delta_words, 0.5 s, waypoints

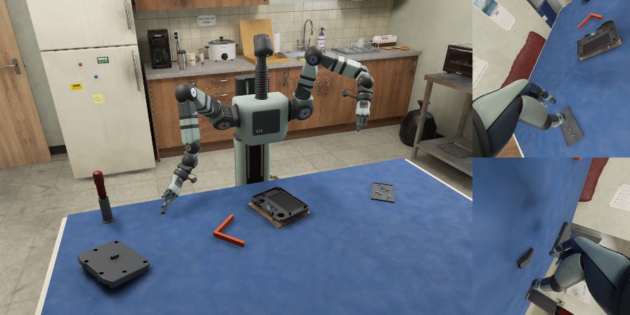R -330 803 1232, -77 63 -13, 20 4 -98, 37, tips 12 5 105, 13 73 105, 5 36 62, -8 34 55. L 526 577 1439, 0 100 1, 25 -1 97, 13, tips 13 -21 104, 13 -58 105, 6 -37 62, -8 -34 55. Base. Camera 1615, -1 44 90, 100 3 0

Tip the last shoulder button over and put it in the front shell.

R left 3 down 45 near 1 cw 1 open 1t500500500i500500500m500500500r500500500 L tipaway 0 open 1t500500500i500500500m500500500r500500500
